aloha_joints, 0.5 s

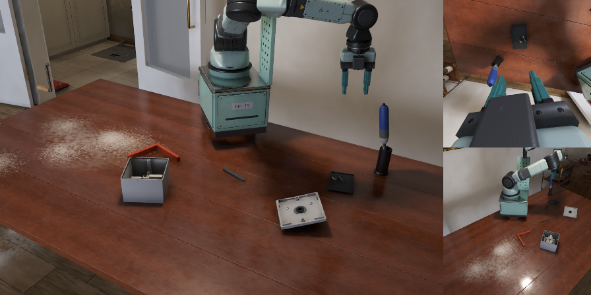R joints -75 60 85 100 -61 76 106, -285 373 306, -7 2 -100, 91 -41 -7, 52. Camera 419 1519 820, -21 -85 -49, -97 24 1
[-1.312, 1.042, 1.483, 1.740, -1.065, 1.334, 1.843, 0.55]

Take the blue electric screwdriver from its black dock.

[-1.618, 1.129, 1.419, 1.446, -1.120, 1.390, 1.632, 0.55]
